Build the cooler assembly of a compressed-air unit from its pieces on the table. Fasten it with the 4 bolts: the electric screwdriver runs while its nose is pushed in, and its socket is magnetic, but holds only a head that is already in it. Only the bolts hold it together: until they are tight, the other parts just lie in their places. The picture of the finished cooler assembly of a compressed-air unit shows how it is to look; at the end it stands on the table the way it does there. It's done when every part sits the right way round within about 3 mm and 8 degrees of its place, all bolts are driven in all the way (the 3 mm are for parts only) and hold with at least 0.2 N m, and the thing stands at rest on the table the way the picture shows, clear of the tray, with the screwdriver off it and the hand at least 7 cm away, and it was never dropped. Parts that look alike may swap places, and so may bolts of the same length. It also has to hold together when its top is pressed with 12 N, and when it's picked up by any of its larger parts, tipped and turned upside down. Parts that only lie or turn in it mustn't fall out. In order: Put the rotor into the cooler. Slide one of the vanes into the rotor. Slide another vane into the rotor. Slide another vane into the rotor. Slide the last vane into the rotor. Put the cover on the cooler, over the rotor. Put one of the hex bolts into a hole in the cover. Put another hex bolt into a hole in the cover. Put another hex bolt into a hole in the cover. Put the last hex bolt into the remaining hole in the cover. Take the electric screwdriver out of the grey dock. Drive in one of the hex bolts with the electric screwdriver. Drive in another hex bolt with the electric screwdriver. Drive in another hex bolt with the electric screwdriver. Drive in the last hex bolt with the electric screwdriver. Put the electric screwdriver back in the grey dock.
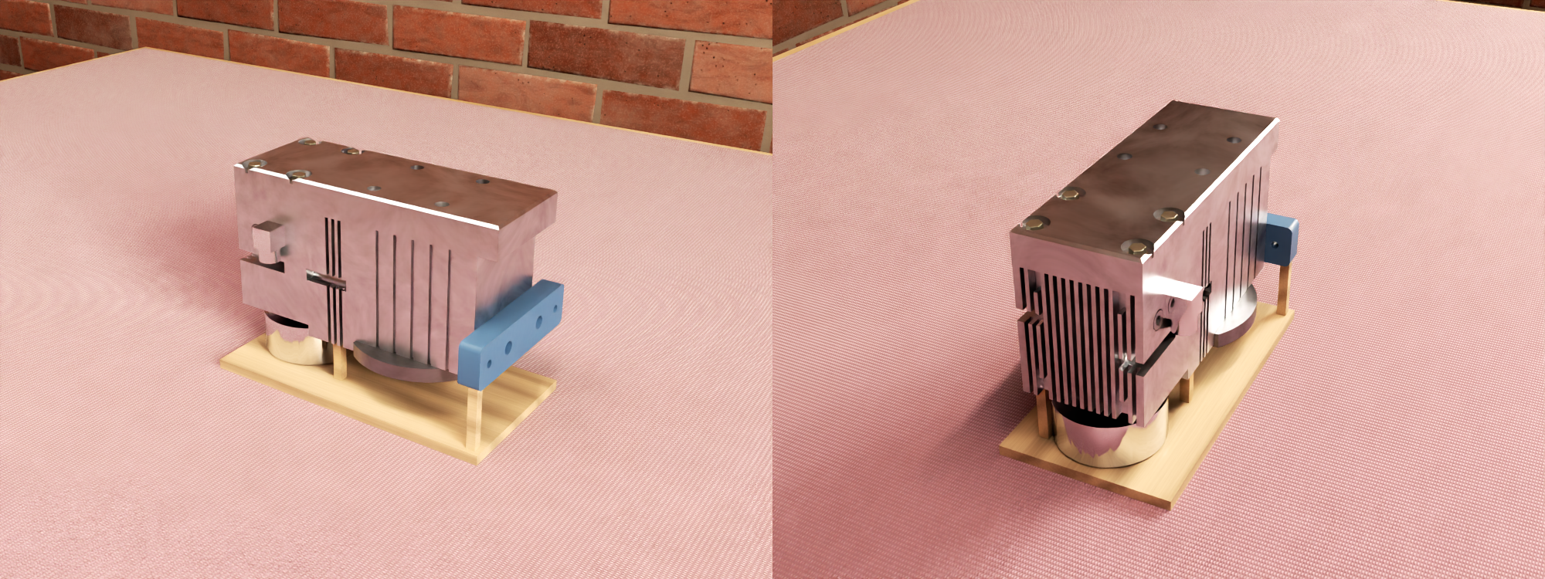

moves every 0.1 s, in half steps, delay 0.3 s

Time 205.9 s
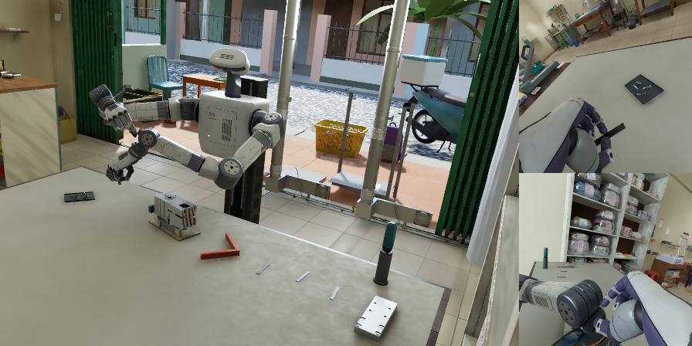C520 R393614652560578483528459413009t515529624i515564625m506544574r490541566l479539559e343622754 L378665653493599513594502534000t517463606i518443607m506455563r490458557l478458551e481646652

hold
hold
hold
hold
Lt500497498
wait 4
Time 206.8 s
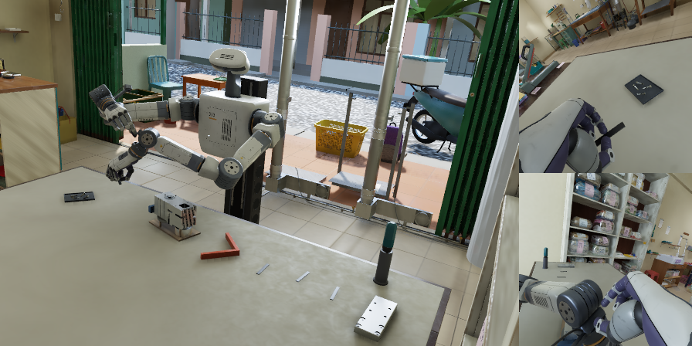C520 R393614652560578483528459413009t515529624i515564625m506544574r490541566l479539559e343622754 L378665653493599513594502534000t518463606i518443607m506455563r490458557l478458551e481646652

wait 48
Lt499497499
hold
Li501504497
hold
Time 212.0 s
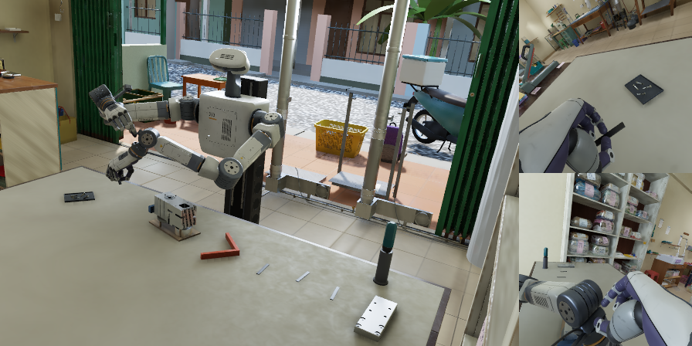C520 R393614652560578483528459413009t515529624i515564625m506544574r490541566l479539559e343622754 L378665653493599513594502534000t518463606i519443607m506455563r490458557l478458551e481646652

Lt500496498
hold
Li500503499
hold
